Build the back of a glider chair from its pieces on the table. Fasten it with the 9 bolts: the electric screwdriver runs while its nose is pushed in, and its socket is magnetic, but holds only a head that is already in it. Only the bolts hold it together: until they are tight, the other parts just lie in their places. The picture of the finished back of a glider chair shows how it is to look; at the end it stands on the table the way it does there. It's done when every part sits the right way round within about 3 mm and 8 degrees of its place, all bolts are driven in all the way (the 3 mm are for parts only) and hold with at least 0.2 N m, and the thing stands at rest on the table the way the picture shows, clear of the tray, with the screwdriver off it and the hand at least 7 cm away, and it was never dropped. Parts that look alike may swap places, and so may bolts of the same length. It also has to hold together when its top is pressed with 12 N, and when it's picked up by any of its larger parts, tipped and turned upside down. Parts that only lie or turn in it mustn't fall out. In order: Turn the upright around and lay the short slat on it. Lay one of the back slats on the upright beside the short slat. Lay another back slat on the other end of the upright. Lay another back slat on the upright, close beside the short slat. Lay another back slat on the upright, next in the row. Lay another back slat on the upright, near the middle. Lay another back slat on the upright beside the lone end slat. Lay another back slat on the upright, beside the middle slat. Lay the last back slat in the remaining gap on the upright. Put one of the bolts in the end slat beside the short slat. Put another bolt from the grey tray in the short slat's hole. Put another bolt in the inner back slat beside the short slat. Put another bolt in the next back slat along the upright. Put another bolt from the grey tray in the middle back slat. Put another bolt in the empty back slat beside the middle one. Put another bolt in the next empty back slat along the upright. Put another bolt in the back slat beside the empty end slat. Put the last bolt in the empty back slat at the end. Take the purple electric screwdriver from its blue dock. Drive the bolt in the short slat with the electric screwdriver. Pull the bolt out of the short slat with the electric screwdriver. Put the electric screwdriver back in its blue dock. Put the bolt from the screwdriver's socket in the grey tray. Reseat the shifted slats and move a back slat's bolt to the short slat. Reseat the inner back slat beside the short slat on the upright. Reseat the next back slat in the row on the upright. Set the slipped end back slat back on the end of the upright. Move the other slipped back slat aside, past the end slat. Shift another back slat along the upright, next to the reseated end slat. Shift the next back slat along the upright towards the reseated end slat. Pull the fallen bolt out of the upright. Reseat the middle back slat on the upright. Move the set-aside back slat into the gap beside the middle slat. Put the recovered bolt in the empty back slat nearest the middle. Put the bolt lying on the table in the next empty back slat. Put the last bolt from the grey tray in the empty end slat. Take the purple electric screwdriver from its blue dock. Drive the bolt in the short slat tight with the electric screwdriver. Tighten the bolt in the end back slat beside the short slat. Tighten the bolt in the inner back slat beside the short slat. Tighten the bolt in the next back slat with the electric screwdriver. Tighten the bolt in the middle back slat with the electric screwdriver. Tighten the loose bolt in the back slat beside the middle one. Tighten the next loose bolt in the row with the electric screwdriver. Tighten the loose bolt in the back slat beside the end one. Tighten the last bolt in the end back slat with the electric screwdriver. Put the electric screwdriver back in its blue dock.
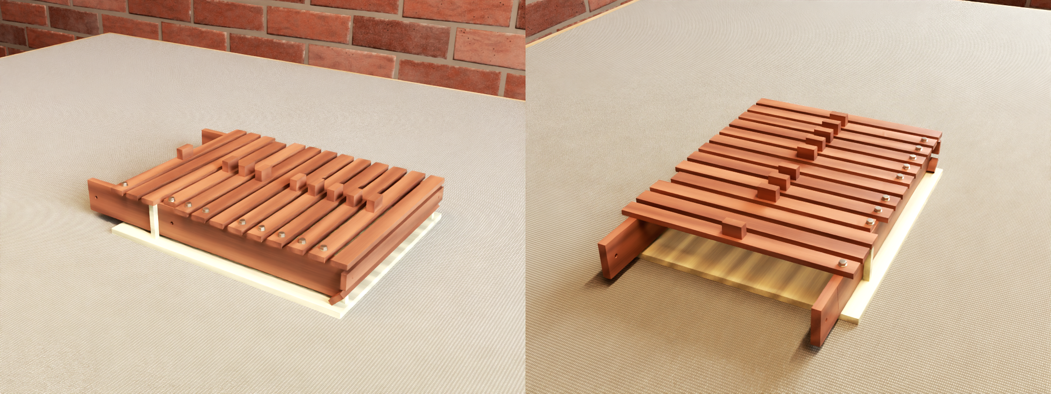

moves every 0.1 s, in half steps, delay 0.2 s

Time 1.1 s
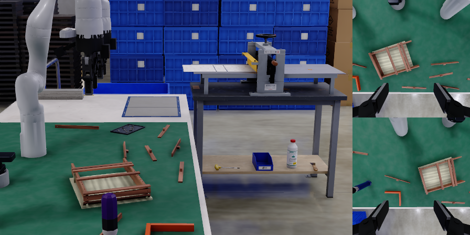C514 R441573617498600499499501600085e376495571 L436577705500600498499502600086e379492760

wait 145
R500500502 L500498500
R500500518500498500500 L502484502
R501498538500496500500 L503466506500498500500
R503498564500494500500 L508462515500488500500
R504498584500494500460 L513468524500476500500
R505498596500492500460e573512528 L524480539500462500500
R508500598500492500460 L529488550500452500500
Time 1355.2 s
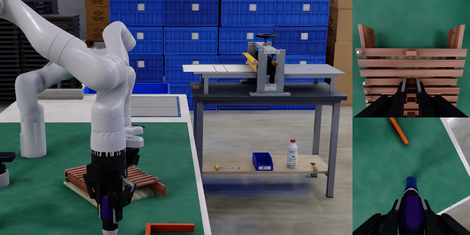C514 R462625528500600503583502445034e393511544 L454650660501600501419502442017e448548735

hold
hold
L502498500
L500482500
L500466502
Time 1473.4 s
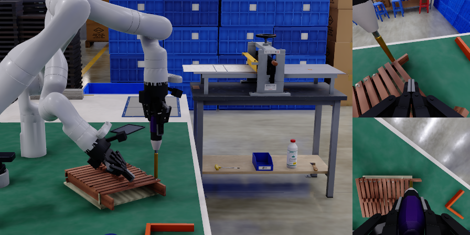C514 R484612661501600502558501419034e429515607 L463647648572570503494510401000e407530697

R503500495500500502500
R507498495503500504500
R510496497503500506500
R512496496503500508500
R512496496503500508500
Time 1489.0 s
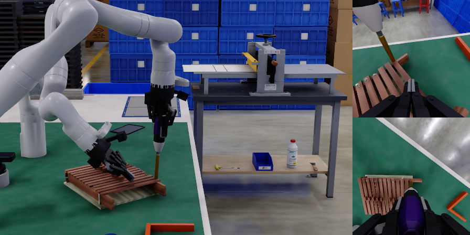C514 R486613659495600506558508419034e434519605 L463647648572570503494510401000e407530697

R496508501
R496508501500500498500
R494506503497500496500 L500510502
R495506505497500496500
R494508503497500496500
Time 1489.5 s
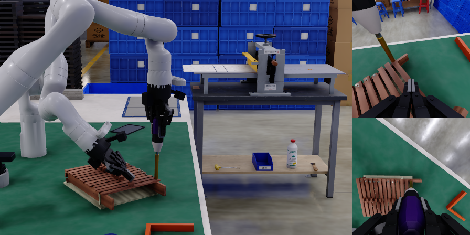C514 R485614660499600504558504419034e431517605 L463647648572570502494510401000e407530697

R496508501
hold
R500508500
hold
hold
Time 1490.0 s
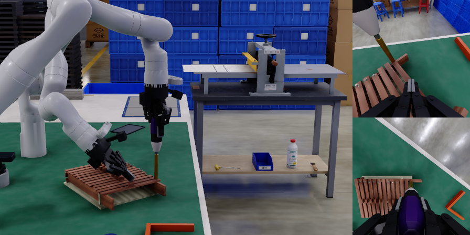C514 R484614660501600502559501419034e430516607 L463647648572570502494510401000e407530697

hold
hold
hold
hold
hold
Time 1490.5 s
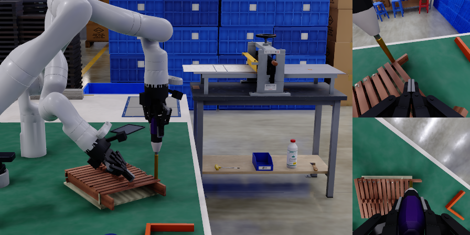C514 R484614661501600502559501419034e430516607 L463647648572570502494510401000e407530697

hold
hold
hold
hold
hold
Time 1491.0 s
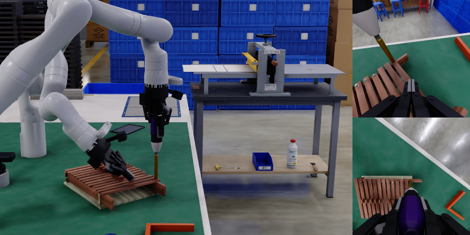C514 R484614661501600502559501419034e430516607 L463647648572570502494510401000e407530697

hold
hold
hold
hold
hold
hold
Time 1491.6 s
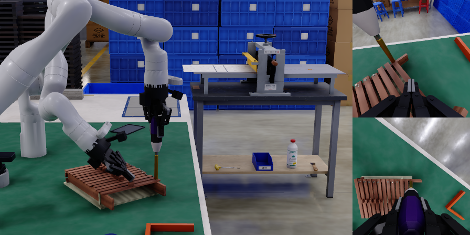C514 R484614661501600502559501419034e430516607 L463647648572570502494510401000e407530697

hold
hold
hold
hold
hold
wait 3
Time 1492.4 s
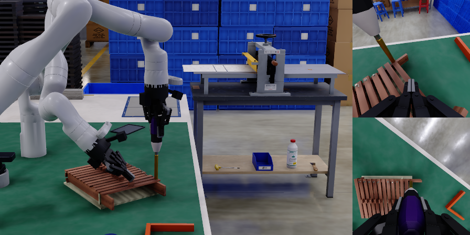C514 R484614661501600502559501419034e430516607 L463647648572570502494510401000e407530697

hold
hold
hold
hold
hold
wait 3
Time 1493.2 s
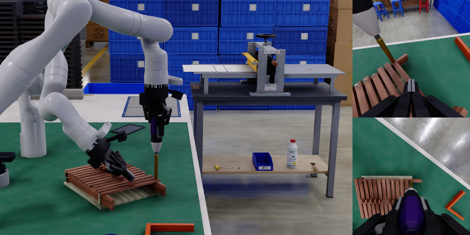C514 R484614661501600502559501419034e430516607 L463647648572570502494510401000e407530697

hold
hold
hold
hold
hold
hold
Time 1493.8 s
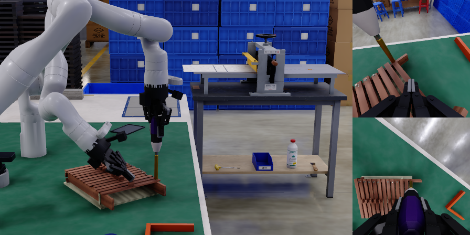C514 R484614661501600502559501419034e430516607 L463647648572570502494510401000e407530697

hold
hold
hold
hold
hold
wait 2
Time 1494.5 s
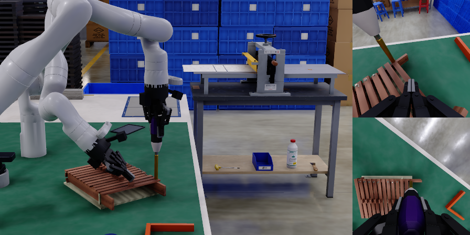C514 R484614661501600502559501419034e430516607 L463647648572570502494510401000e407530697

hold
hold
hold
hold
hold
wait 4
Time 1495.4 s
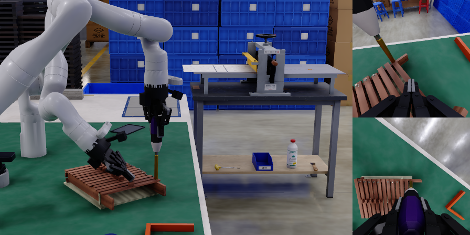C514 R484614661501600502559501419034e430516607 L463647648572570502494510401000e407530697

hold
hold
hold
hold
L500506502
L500502502
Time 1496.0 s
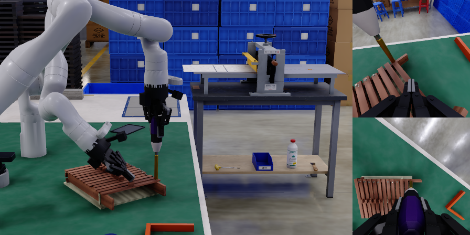C514 R484614661501600502559501419034e430516607 L463647648572570502494510401000e407530697

hold
L500500502
R498508500
hold
R500508500
hold
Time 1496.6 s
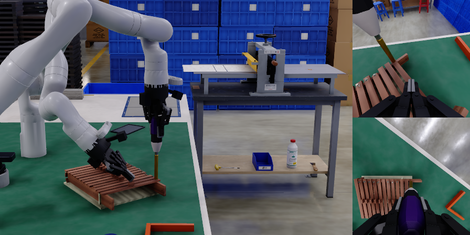C514 R484614661501600502559501419034e430516607 L463647648571570503494510401000e407530697

hold
R498510500
hold
hold
hold
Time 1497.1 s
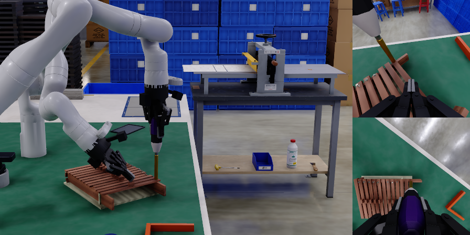C514 R484614661501600502559501419034e430516607 L463647648571570503494510401000e407530697

hold
hold
R500510500
hold
R498510498
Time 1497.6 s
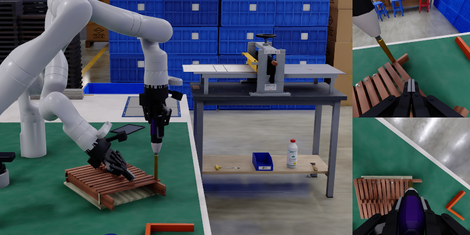C514 R484614661501600502559501419034e430516607 L463647648571570503494510401000e407530697

hold
hold
hold
hold
hold
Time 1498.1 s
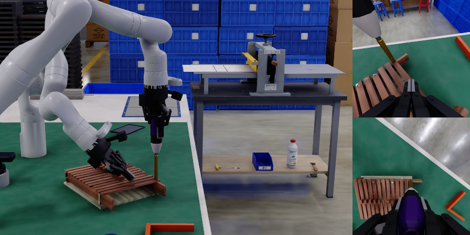C514 R484615661502600503559501419034e430516606 L463647648571570503494510401000e407530697

hold
hold
hold
hold
hold
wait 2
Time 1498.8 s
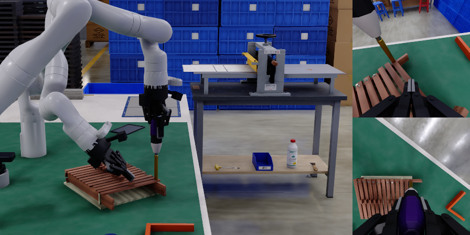C514 R484615661501600503559501419034e430516606 L463647648571570503494510401000e407530697

hold
hold
hold
hold
hold
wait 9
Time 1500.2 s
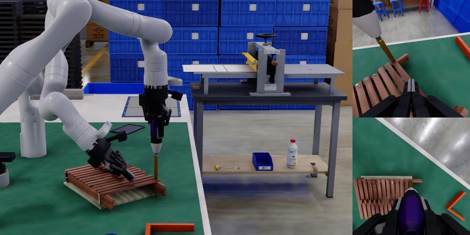C514 R484615661501600503559501419034e430516606 L463647648571570503494510401000e407530697

hold
hold
hold
hold
hold
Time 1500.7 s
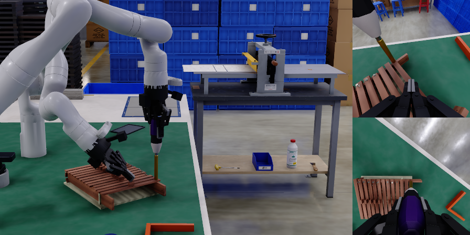C514 R484615661501600503559501419034e430516606 L463647648571570503494510401000e407530697

hold
hold
hold
hold
hold
hold
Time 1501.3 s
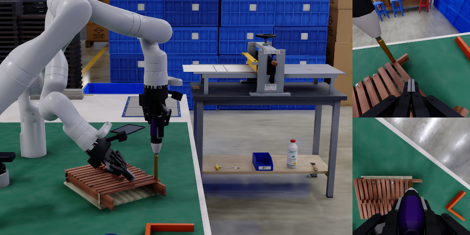C514 R484615661501600503559501419034e430516606 L463647648571570503494510401000e407530697

hold
hold
hold
hold
hold
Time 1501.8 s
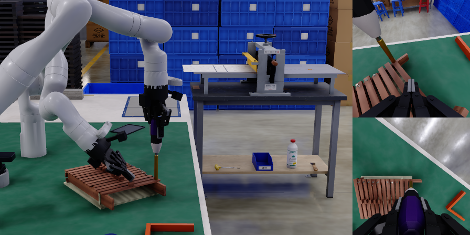C514 R484615661501600503559501419034e430516606 L463647648571570503494510401000e407530697

hold
hold
hold
hold
hold
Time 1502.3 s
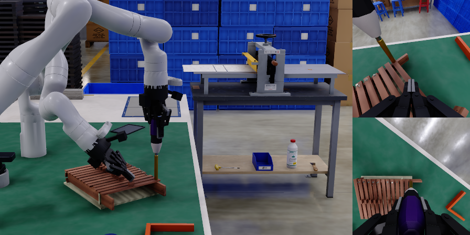C514 R484615661501600503559501419034e430516606 L463647648571570503494510401000e407530697

hold
hold
hold
hold
hold
hold
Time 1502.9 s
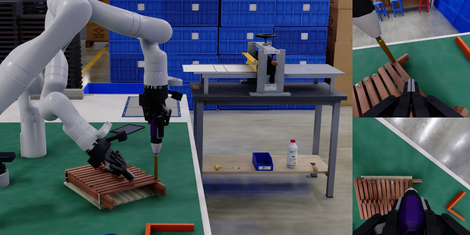C514 R484615661501600503559501419034e430516606 L463647648571570503494510401000e407530697

hold
hold
hold
hold
hold
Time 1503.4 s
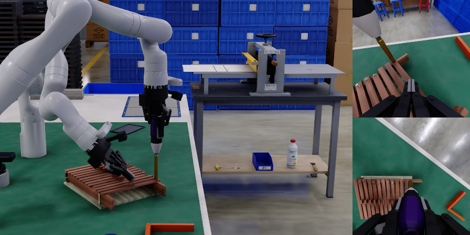C514 R484615661501600503559501419034e430516606 L463647648571570503494510401000e407530697

hold
hold
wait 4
L500502500
R500506500 L500506500
R498502500 L500510500
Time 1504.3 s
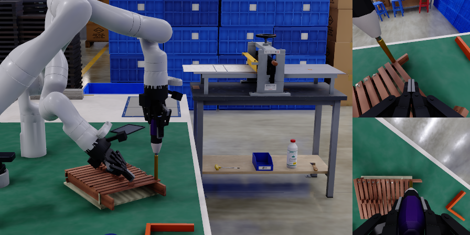C514 R484615661501600503559501419034e430516606 L463647648571570503494510401000e407530697

R498498500
R498492498
R498480498
R496466501
R486462514502500500500
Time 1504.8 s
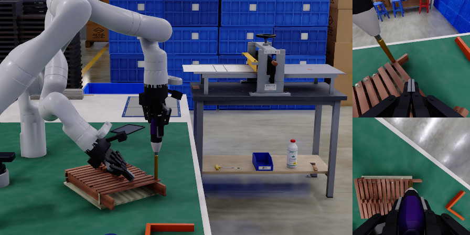C514 R484614660502600503559501419034e429516607 L463647648571570503494510401000e407530697

R474478528506500499500
R468492531506500497500 L500500500
R472496528506500497500 L498492502
R474500528506500499500 L493488509
R477498523506500499500 L487488520
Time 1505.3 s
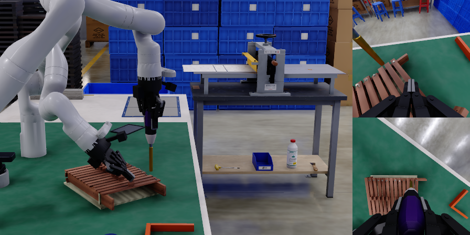C514 R478609665503600506558503419034e425512606 L463647648571570503494510401000e407530697

R479498521 L475496538
R482498517504500499500 L465496551
R488502512 L459498556
R493500507 L461500554
R496502503502500500500 L472502544
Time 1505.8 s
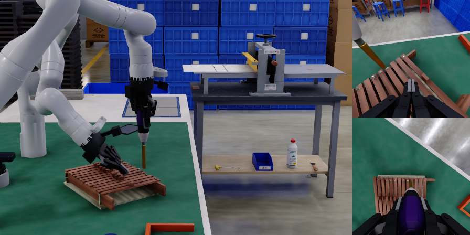C514 R472609671503599510559506419034e422510607 L456645657571570502493510401000e405525700

R498502500 L482500529
L490506514
L496508503
L500510500
L500508500
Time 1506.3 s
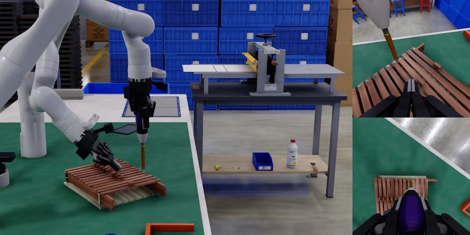C514 R472610672504599511558507419034e421509606 L451646665571570502493510401000e401521703

L498508500
L498508498
L500508498
L500510498
hold
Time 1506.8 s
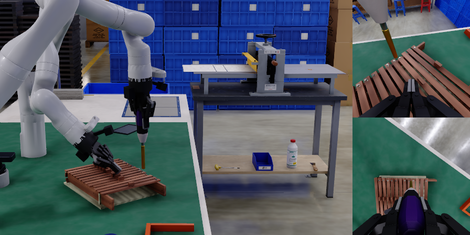C514 R472610672504599511558507419034e421509606 L451647665571570503494510401000e402522702

hold
hold
hold
hold
hold
hold
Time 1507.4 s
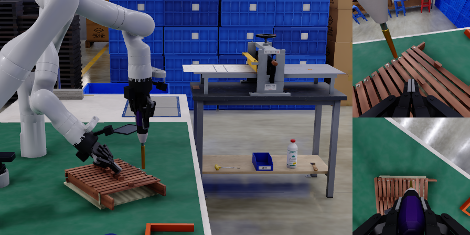C514 R472610672504599511558507419034e421509606 L451647665572570503494510401000e402522701

hold
hold
hold
hold
hold
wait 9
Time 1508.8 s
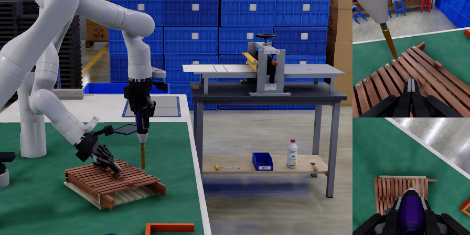C514 R472610672504599511558507419034e421509606 L451647665572570503494510401000e402522701

hold
hold
hold
hold
hold
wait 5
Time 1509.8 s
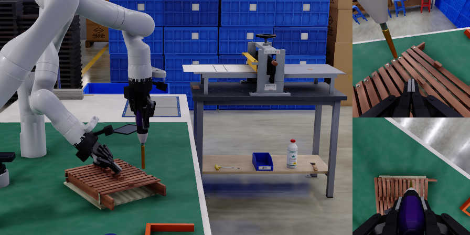C514 R472610672504599511558507419034e421509606 L451647665572570503494510401000e402522701

hold
hold
hold
hold
hold
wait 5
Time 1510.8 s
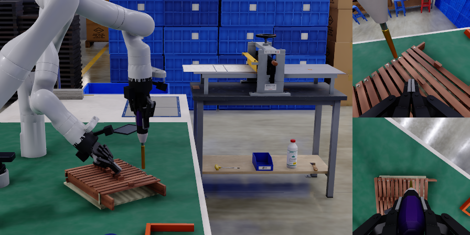C514 R472610672504599511558507419034e421509606 L451647665572570503494510401000e402522701

hold
hold
hold
hold
hold
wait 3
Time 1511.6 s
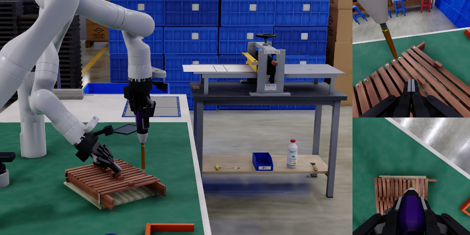C514 R472610672504599511558507419034e421509606 L451647665572570503494510401000e402522701

hold
hold
hold
hold
hold
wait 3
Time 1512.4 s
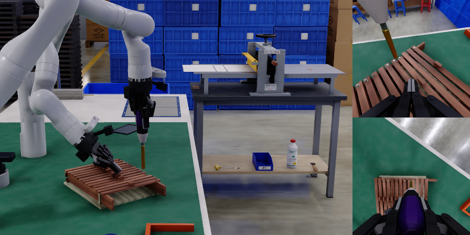C514 R472610672504599511558507419034e421509606 L451647665572570503494510401000e402522701

hold
hold
hold
hold
hold
hold
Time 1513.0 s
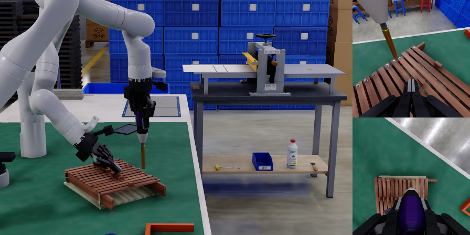C514 R472610672504599511558507419034e421509606 L451647665572570503494510401000e402522701

hold
hold
hold
hold
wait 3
R498500502
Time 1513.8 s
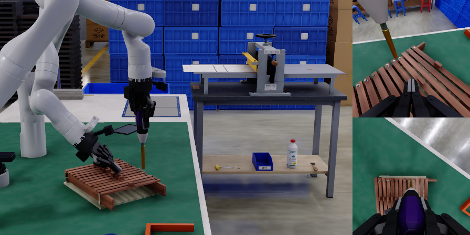C514 R472610672504599511558507419034e421509606 L451647665572570503494510401000e402522701

R497500505
R493502507 L500510500
R495504507
R497504506
R499502504
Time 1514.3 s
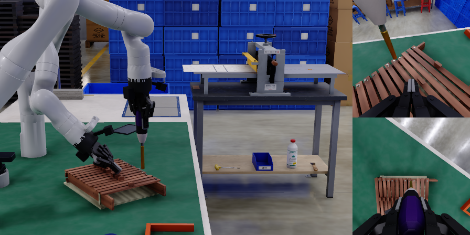C514 R471610672504599511558507419034e421509607 L451647665572570503494510401000e402522701

R499502504
R500502502
R500504500
hold
R500502500
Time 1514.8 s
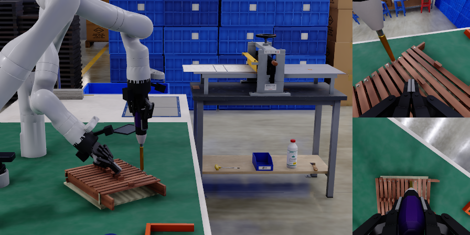C514 R471612674504599511559507419034e422510608 L451647665572570503494510401000e402522701

R502502500
R500502502
hold
hold
R500500502
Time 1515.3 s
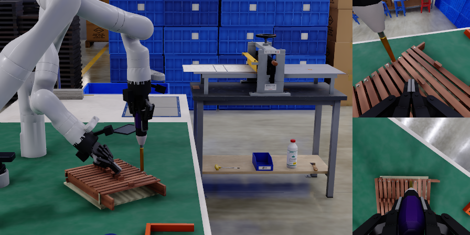C514 R471613674503599511558507419034e422510608 L451647665572570503494510401000e402522701

hold
R500500502
hold
R500502500
hold
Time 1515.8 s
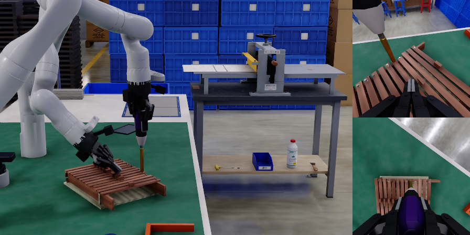C514 R471613674503599511558507419034e422510608 L451647665572570503494510401000e402522701

hold
hold
hold
hold
hold
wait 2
